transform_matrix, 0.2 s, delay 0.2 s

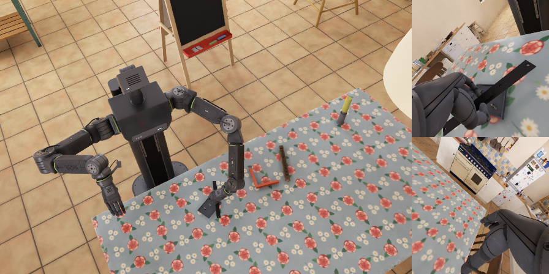R 504 -262 1196, 0 0 -100, 100 0 0, 81, tips 13 -10 103, 18 89 104, 3 89 105, -11 90 102, -24 88 86. L 509 178 814, -1 -3 -100, 34 94 -4, 7, tips 15 -24 91, 15 -51 91, 6 -37 55, -8 -35 49, -18 -34 45. Base. Camera 1301 -158 2513, -56 22 -80, 45 89 -6
right matrix: -0.002 1.000 -0.003 0.504 1.000 0.002 0.000 -0.262 0.000 -0.003 -1.000 1.196; gripper: 0.081; thumb: 0.013 -0.010 0.103; index: 0.018 0.089 0.104; middle: 0.003 0.089 0.105; ring: -0.011 0.090 0.102; little: -0.024 0.088 0.086
left matrix: -0.942 0.336 -0.015 0.509 0.336 0.941 -0.034 0.178 0.002 -0.037 -0.999 0.814; gripper: 0.007; thumb: 0.015 -0.024 0.091; index: 0.015 -0.051 0.091; middle: 0.006 -0.037 0.055; ring: -0.008 -0.035 0.049; little: -0.018 -0.034 0.045
base: 0.000 0.000 0.000

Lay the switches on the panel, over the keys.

right matrix: -0.002 1.000 -0.004 0.505 1.000 0.002 0.000 -0.261 0.000 -0.004 -1.000 1.196
left matrix: -0.942 0.336 -0.015 0.509 0.337 0.941 -0.034 0.178 0.003 -0.037 -0.999 0.814; gripper: 0.000; thumb: 0.015 -0.027 0.089; index: 0.016 -0.048 0.090; middle: 0.006 -0.037 0.056; ring: -0.008 -0.034 0.049
base: -0.011 0.126 0.015
